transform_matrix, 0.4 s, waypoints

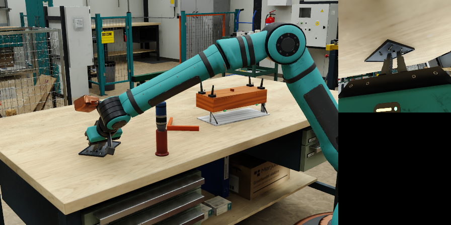R 646 698 24, 70 -1 -71, 1 100 0, 13. Camera -587 1229 505, 80 -54 -26, -57 -82 -2
matrix: -0.711 0.014 0.703 0.646 0.009 1.000 -0.011 0.698 -0.704 -0.002 -0.711 0.024; gripper: 0.013

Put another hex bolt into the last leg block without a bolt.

matrix: -0.715 0.021 0.699 0.646 0.021 1.000 -0.009 0.698 -0.699 0.008 -0.715 0.020; gripper: 0.014
